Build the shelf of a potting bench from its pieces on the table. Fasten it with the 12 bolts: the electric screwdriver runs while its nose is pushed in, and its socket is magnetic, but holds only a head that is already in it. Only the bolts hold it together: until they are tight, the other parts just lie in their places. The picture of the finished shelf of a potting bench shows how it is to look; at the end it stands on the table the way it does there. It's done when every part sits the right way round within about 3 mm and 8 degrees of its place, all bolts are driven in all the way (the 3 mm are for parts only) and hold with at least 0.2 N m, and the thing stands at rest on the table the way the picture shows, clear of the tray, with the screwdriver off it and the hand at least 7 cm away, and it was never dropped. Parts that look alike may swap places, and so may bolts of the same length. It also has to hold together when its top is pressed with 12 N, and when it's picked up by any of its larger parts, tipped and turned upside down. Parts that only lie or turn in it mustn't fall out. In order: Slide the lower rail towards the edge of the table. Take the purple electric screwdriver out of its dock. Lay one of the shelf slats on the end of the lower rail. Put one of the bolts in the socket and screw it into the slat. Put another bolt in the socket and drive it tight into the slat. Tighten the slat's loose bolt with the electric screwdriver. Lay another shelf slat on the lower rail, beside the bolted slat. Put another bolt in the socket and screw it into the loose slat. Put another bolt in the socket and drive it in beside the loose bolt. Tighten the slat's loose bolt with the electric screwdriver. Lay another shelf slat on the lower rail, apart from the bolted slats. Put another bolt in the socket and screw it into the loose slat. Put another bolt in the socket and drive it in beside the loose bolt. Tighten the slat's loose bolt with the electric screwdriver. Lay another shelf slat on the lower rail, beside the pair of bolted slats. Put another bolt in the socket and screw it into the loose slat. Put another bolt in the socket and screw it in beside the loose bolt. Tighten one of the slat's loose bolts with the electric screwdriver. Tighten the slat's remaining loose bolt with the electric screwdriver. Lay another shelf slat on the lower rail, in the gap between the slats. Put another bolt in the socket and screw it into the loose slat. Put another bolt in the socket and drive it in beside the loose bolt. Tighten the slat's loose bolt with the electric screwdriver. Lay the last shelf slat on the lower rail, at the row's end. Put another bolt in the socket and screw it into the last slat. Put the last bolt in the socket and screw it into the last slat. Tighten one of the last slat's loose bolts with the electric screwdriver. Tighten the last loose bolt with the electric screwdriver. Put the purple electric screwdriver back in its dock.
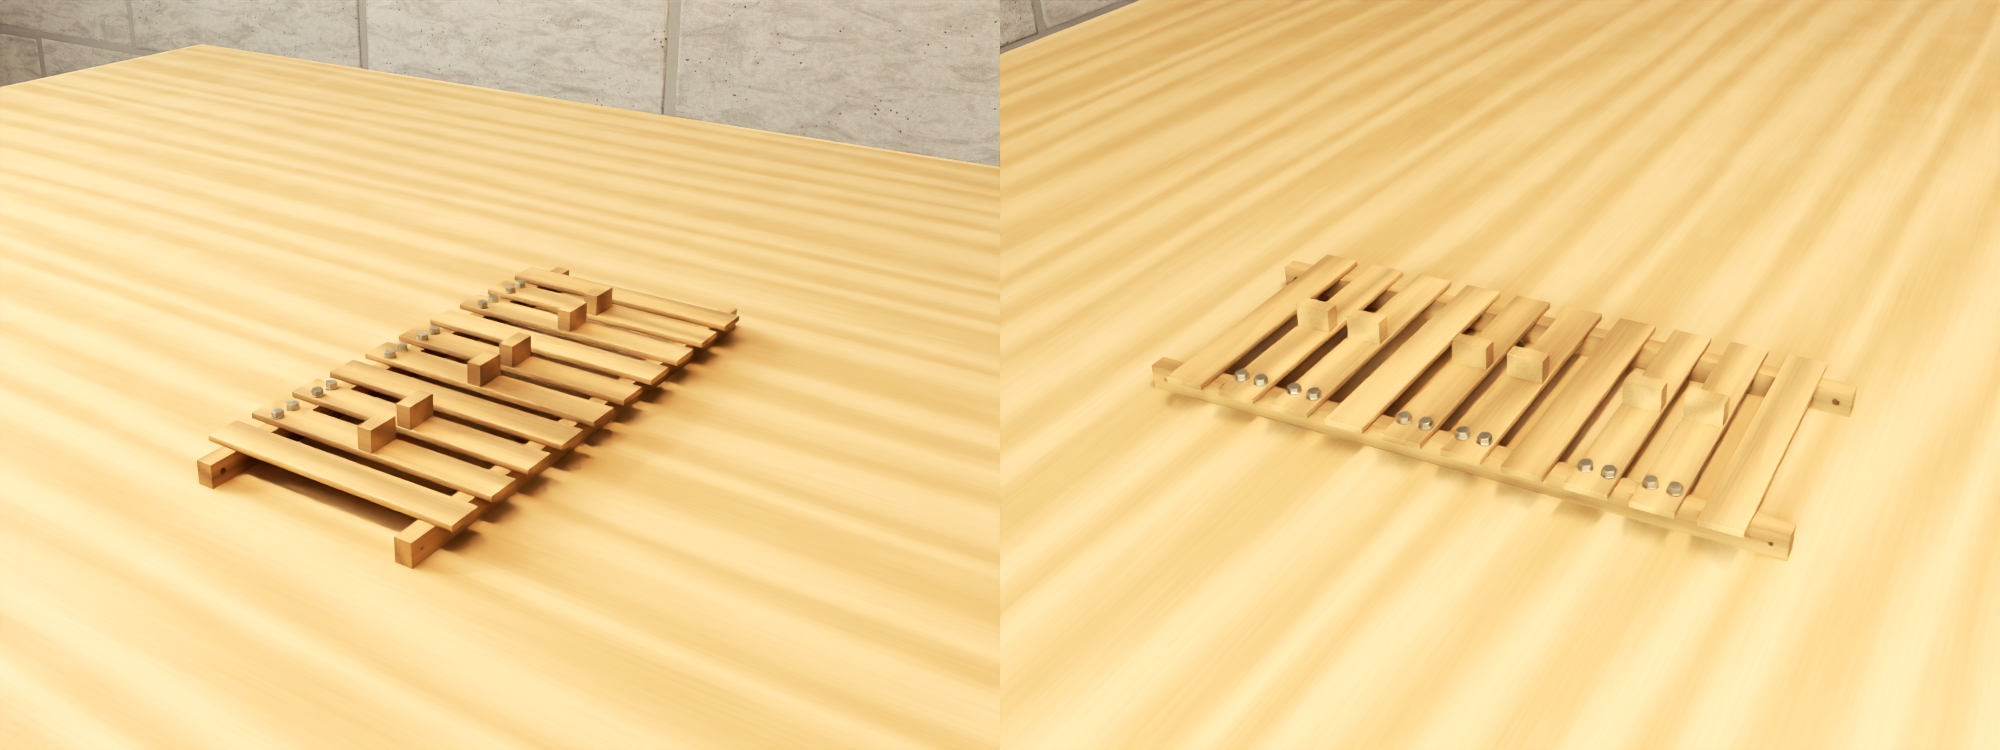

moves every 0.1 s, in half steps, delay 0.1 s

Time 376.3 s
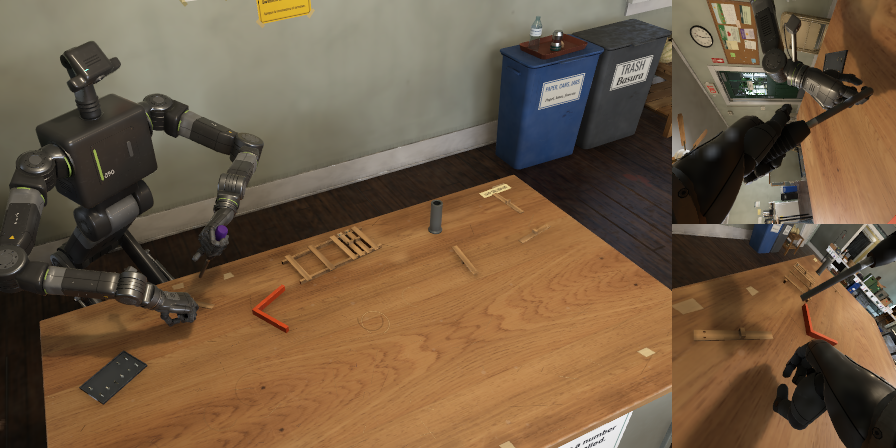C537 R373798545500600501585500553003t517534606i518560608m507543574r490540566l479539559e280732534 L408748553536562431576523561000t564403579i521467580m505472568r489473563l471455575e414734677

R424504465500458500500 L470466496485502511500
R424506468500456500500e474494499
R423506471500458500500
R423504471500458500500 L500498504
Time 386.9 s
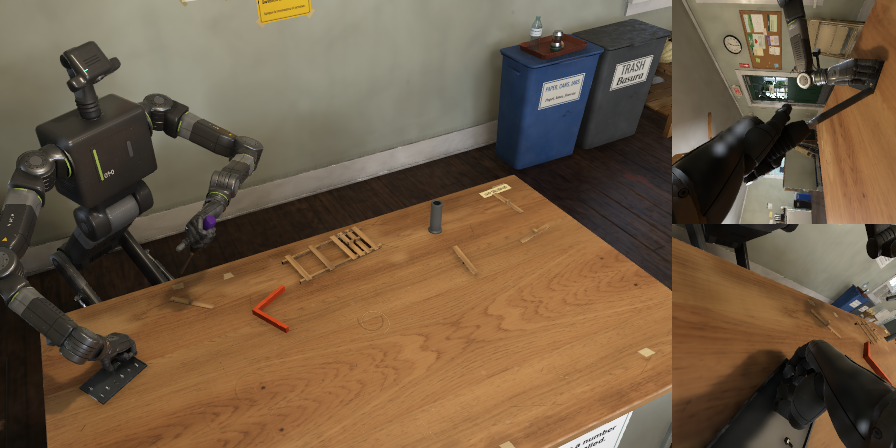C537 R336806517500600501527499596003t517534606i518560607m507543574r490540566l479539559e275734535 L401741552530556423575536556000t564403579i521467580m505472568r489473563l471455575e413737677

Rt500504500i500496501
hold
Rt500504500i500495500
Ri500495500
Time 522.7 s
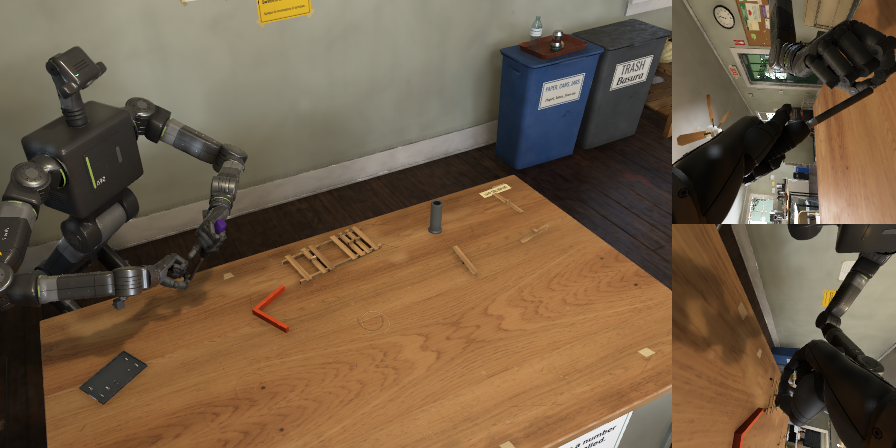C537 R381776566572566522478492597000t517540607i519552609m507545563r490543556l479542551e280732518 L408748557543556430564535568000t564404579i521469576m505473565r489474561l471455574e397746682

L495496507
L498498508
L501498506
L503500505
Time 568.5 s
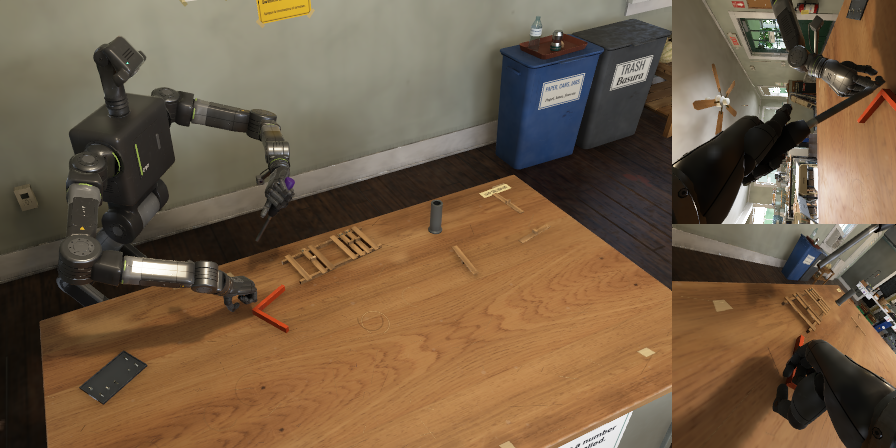C537 R413798559500600501565499576003t518534606i518561608m506543574r490541566l479539559e329721527 L454741595556556439550535579000t564404579i521469576m505473564r489474561l471455574e422732718

R419502432499484503500
R420502433498484501500
R417502437500482500500
R414502439500482500500
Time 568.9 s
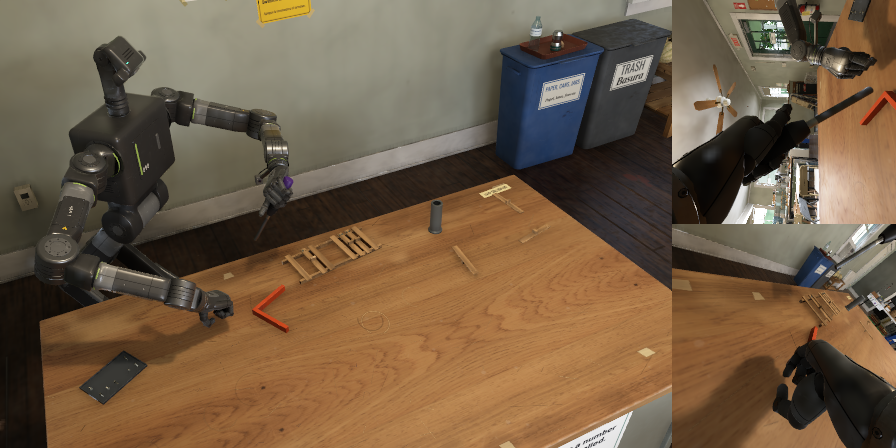C537 R397799545500600500556500583003t518534606i518561608m506543574r490541566l479539559e317718525 L453740595556556439550536579000t564404579i521469576m505473564r489474561l471455574e422732718

R409502439500482500500
R410504441500484500500
R410504444501484502500
R410504444499484503500
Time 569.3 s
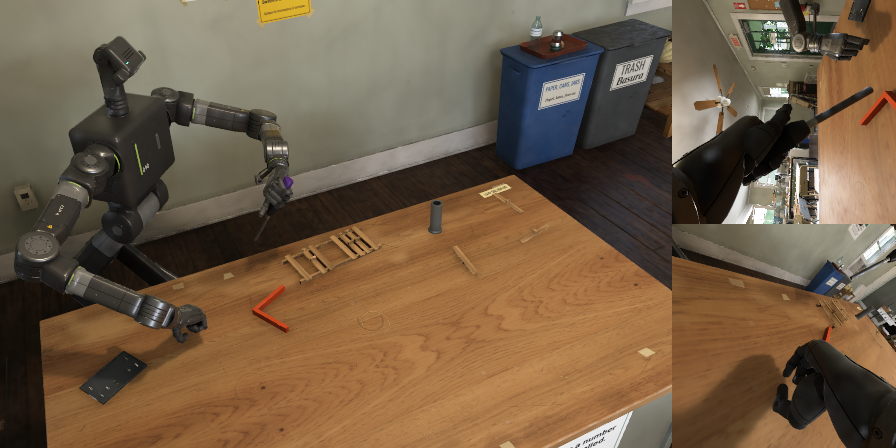C537 R380800533501600501545499589003t518534606i518561608m506543574r490541566l479539559e306716525 L453741595556556439550536579000t564404579i521469576m505473564r489474561l471455574e422732718

R411502443498484501500
R413502442498484501500
R416502443500484500500
R427500450500484500500
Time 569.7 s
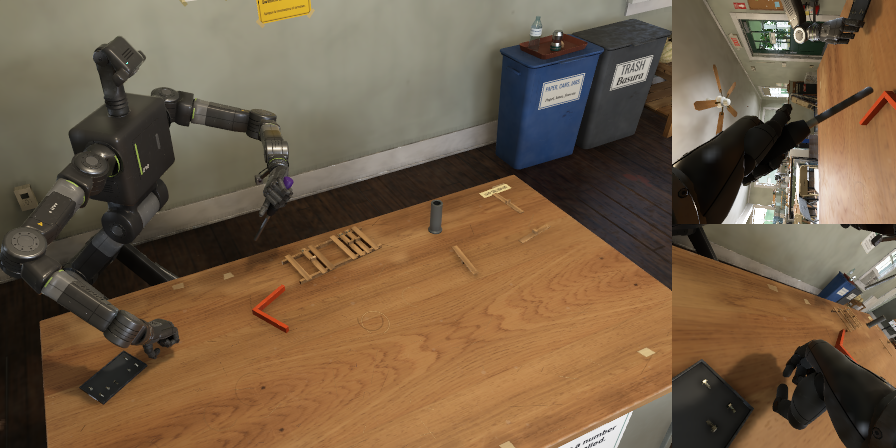C537 R363801521500600500536500593003t518534606i518561608m506543574r490541566l479539559e299713526 L453741595556556439550536579000t564404579i521469576m505473564r489474561l471455574e422732718

R443498461501488502500
R465496476499492503500
hold
R495496499
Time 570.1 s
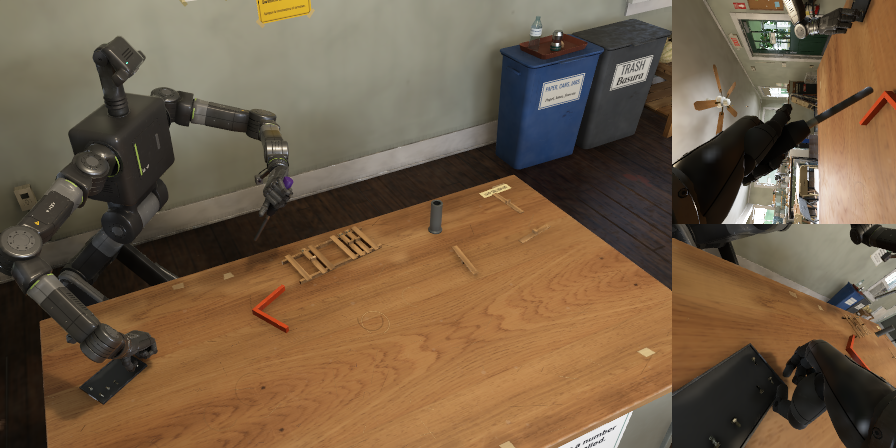C537 R352801513500600501528499596003t518534606i518561608m506543574r490541566l479539559e297712527 L453741595556556439550536579000t564404579i521469576m505473564r489474561l471455574e422732718

hold
hold
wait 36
R491502501
R482506497
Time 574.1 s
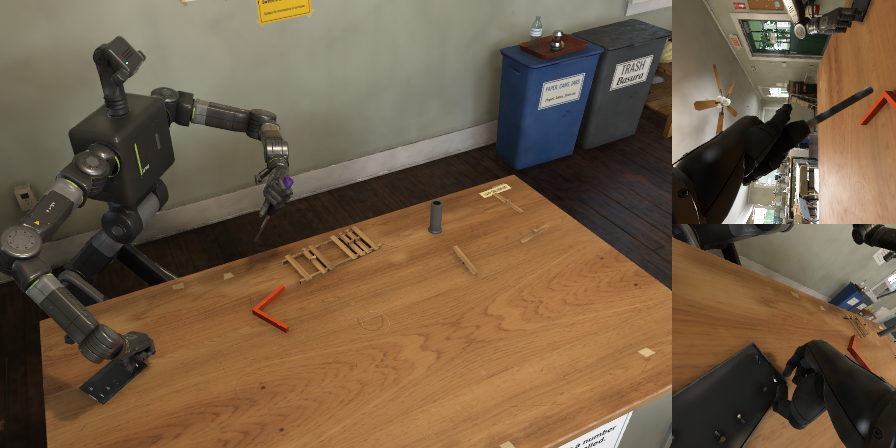C537 R351801512499600500527500596003t518534606i518561608m506543574r490541566l479539559e297712527 L453741595556556439550536579000t564404579i521469576m505473564r489474561l471455574e422732718

R472508495
R472508495
R476510498
R484514500
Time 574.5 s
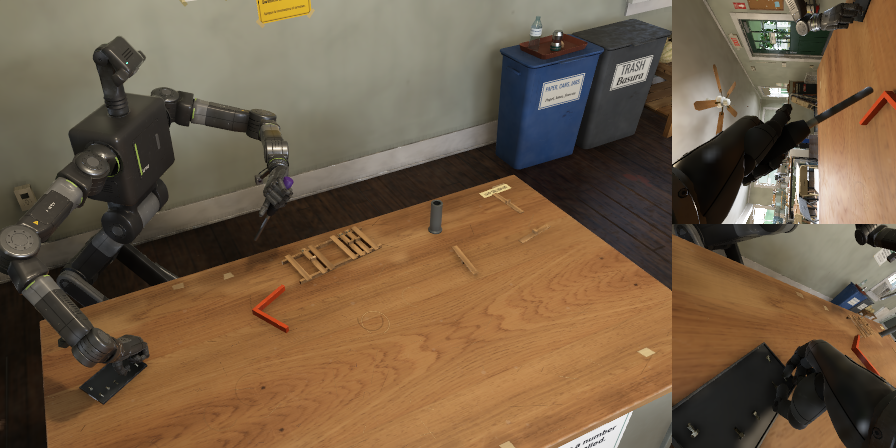C537 R346803511499600500527500596003t518534606i518561608m506543574r490541566l479539559e296711527 L453741595556556439550536579000t564404579i521469576m505473564r489474561l471455574e422732718

R492514502
R497512502
R498506501
hold
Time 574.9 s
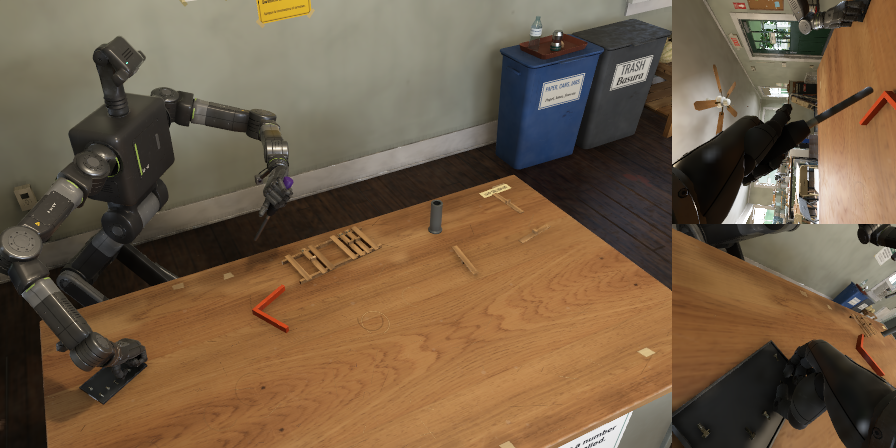C537 R345806511499600501527500596003t518534606i518561608m506543574r490541566l479539559e296712527 L453741595556556439550536579000t564404579i521469576m505473564r489474561l471455574e422732718

R499498503
Rt500501500i500498500
Rt500504500i500495500
hold
Ri501495500
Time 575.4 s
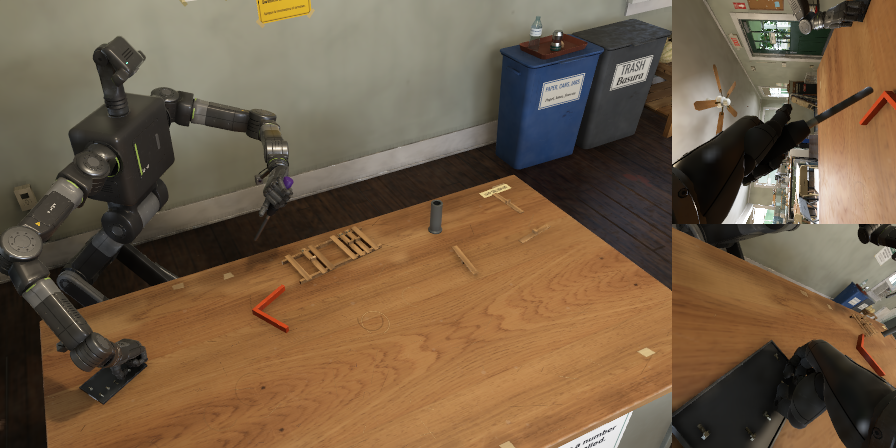C537 R345806511499600501527500596000t518536606i518558608m506543574r490541566l479539559e296712527 L453741595556556439550536579000t564404579i521469576m505473564r489474561l471455574e422732718

Rt500502500i501495500
hold
Rt500502500i500496500
Rt500503500
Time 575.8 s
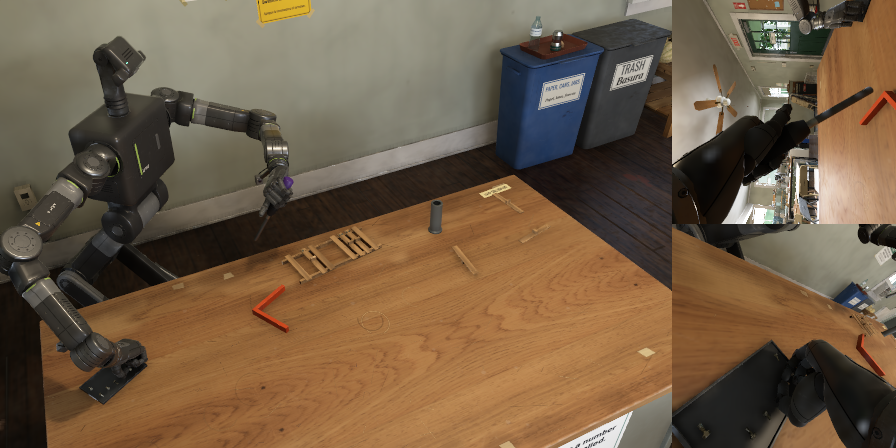C537 R345806511499600501527500596000t518538606i519553608m506543574r490541566l479539559e296712527 L453741595556556439550536579000t564404579i521469576m505473564r489474561l471455574e422732718

Rt500504500
Rt500502499i500498499
Rt501508495i502492495m500500498r500500498l500500498
Rt502513491i503486490m501500497r500500497
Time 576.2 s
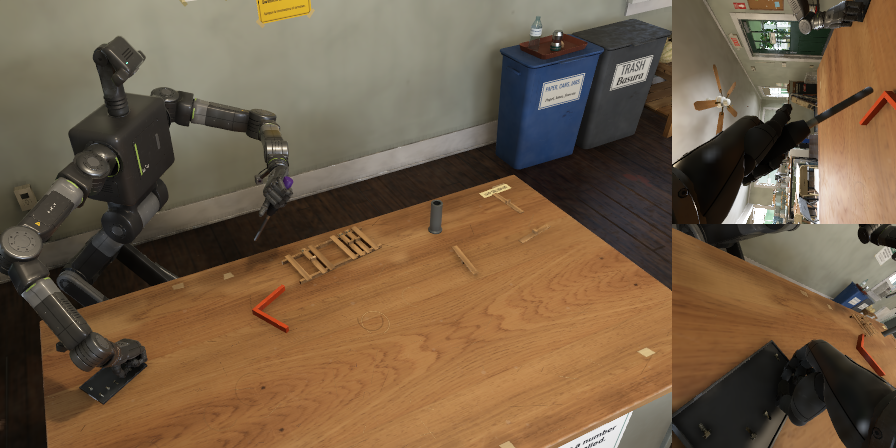C537 R345806511499600501527500596000t518540607i519553608m506543574r490541566l479539559e296712527 L453741595556556439550536579000t564404579i521469576m505473564r489474561l471455574e422732718

Rt502515489i503484488l501500497
Rt502516489m500500497r500500497
Rm500500497r500500497l501501498
R501492502m500500497l500500498
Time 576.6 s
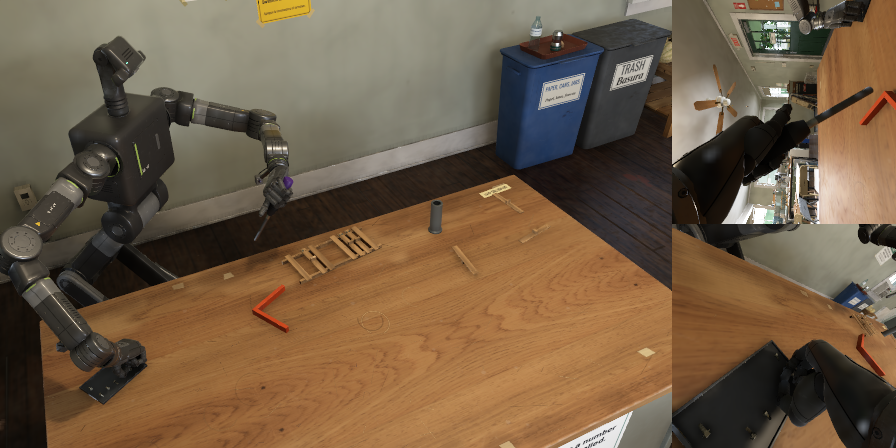C537 R345806511499600501527500596000t517540606i519552608m506543570r490541562l479539556e296712527 L453741595556556439550536579000t564404579i521469576m505473564r489474561l471455574e422732718

R501484502m500500497r500500497l500500498
R501474502m500500497l500500498
R499470503m500500497r500501497l500501498
R499470503m500500497l500501498
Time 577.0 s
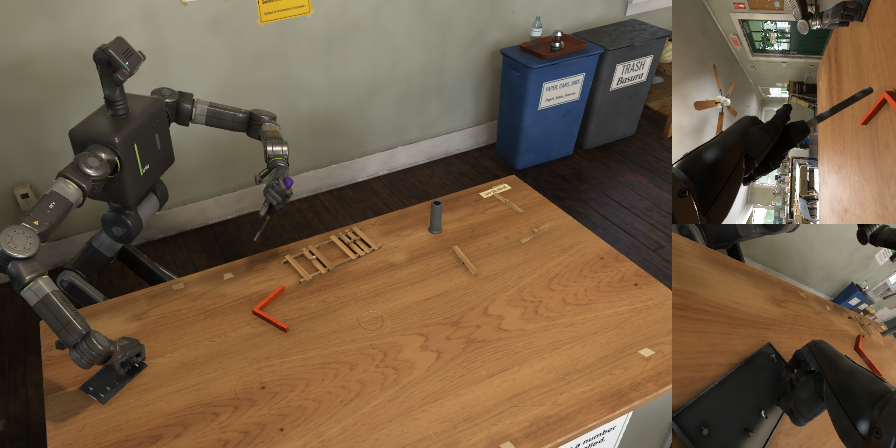C537 R345803511499600500527500596000t517540606i519552608m506543566r490541559l479540554e295711527 L453741595556556439550536579000t564404579i521469576m505473564r489474561l471455574e422732718

R499474503m500501498r500501498
R499482503m500501498l500501499
R499492503r499501499l500501499
Rm500501499r499501499
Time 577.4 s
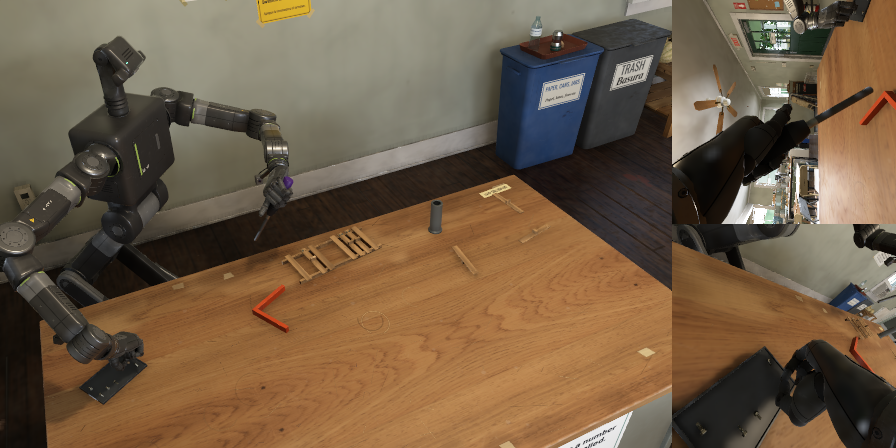C537 R345800511499600500527500596000t517540606i519552608m507544563r490542557l479541552e293709527 L453741595556556439550536579000t564404579i521469576m505473564r489474561l471455574e422732718

Rl500501499
Rr500501499
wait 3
Rt504516490
hold
hold
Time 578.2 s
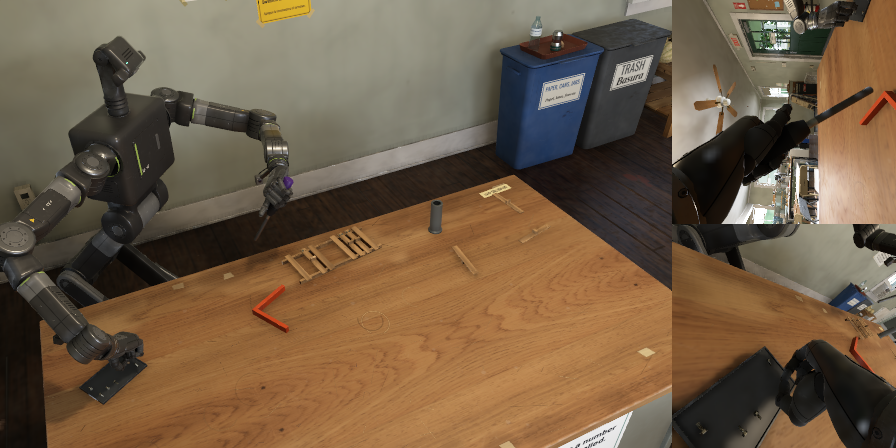C537 R345800511499600500527500596000t517540606i519552608m507545563r490543556l478542551e293709527 L453741595556556439550536579000t564404579i521469576m505473564r489474561l471455574e422732718

hold
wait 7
R499490503i504484488
R499476503
R507466512500498496500
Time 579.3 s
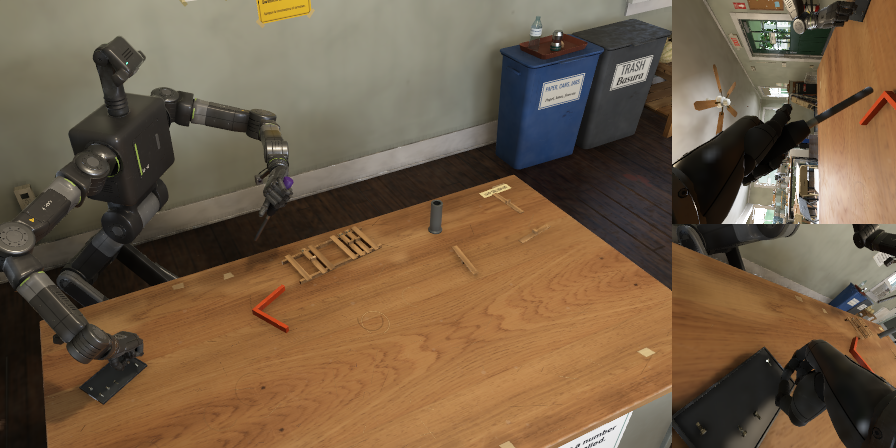C537 R345799511499600500527500596000t517540606i519552608m507545563r490543556l478542551e293709527 L453741595556556439550536579000t564404579i521469576m505473564r489474561l471455574e422732718

R526466536502494487500
R546472559503488482500
R560476576504486479500
R567480579504484479500
